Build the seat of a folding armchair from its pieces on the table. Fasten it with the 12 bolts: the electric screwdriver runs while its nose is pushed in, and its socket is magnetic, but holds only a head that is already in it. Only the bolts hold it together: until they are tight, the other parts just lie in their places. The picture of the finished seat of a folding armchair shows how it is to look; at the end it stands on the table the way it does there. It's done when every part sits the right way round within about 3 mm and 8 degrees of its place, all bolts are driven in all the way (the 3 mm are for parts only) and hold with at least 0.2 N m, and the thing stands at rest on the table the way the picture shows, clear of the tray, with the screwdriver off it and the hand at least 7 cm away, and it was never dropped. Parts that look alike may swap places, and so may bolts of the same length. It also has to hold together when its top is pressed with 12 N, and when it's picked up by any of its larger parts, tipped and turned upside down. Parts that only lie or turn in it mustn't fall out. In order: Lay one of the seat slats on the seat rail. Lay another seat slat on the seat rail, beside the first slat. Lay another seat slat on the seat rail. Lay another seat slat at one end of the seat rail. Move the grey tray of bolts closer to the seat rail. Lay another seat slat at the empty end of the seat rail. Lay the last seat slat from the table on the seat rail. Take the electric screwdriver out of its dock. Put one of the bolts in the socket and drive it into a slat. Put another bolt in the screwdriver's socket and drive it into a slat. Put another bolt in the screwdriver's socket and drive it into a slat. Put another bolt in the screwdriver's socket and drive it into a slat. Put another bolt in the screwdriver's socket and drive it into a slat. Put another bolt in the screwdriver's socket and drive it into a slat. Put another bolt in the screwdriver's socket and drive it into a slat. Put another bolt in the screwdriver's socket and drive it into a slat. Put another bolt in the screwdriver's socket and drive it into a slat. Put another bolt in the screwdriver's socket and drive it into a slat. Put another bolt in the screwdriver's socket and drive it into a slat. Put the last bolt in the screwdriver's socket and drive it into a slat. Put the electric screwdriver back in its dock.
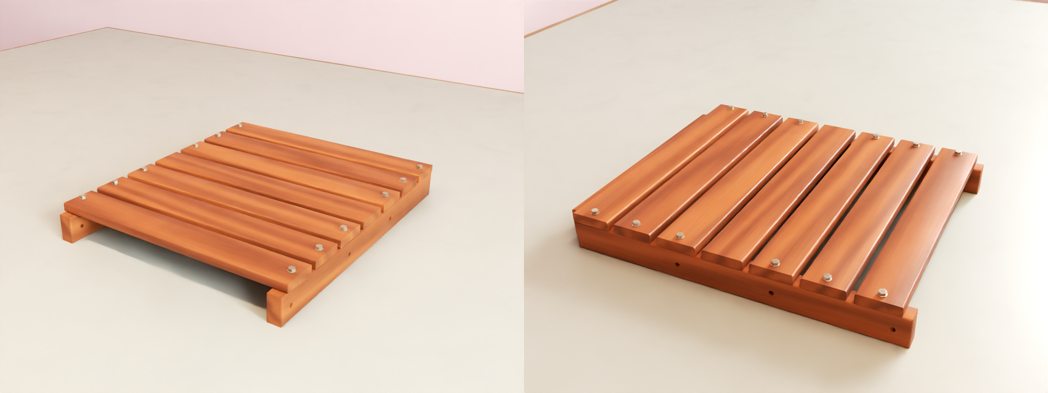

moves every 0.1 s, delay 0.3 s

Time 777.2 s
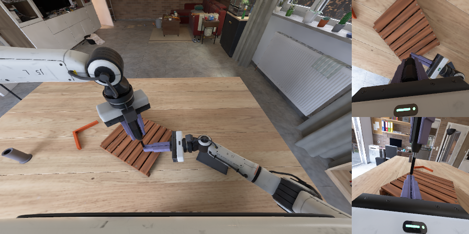C550 R466626312401512499499500600002e586602261 L466599312500600499583501556029e396522290 E500550

L501502500500545500500e500502501
L500502499500545500500
L500502499500545500500
L500502499500545500500
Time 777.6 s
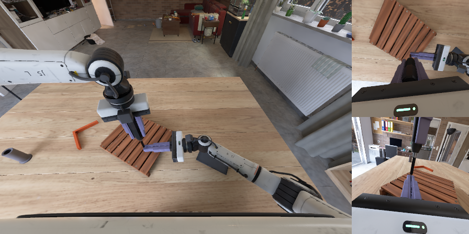C550 R466627312401512499499500600001e586602261 L467600312500600499599500516029e395523290 E500550

L500502499500545500500
L500502498500545501500e501501501
L500502498500545501500
L500501498500544500500
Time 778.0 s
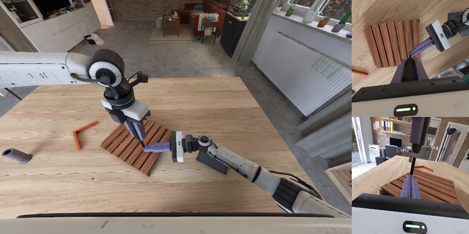C550 R466627312401512499499500600001e586602261 L467600312500600499586500449029e395525291 E500550

L500501498500540500500
L499502499500524500500
L499502499499505501500
L499502499499495501500
